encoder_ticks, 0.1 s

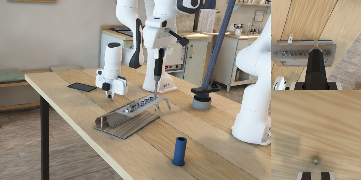R joints 4 18 7 156 -21 6 13, 428 -256 28, 1 0 -100, -32 95 0, 12. L joints 1 -19 20 134 8 63 -49, 477 182 356, 0 -1 -100, 91 42 0, 28. Camera 1229 1119 595, -54 -78 -31, -83 55 8
2093,2257,2128,3824,1811,2118,2193,12,2058,1833,2279,3574,2138,2768,1493,28

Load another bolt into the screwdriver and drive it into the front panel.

2106,2265,2117,3822,1807,2109,2204,9,2058,1832,2278,3573,2138,2770,1493,0
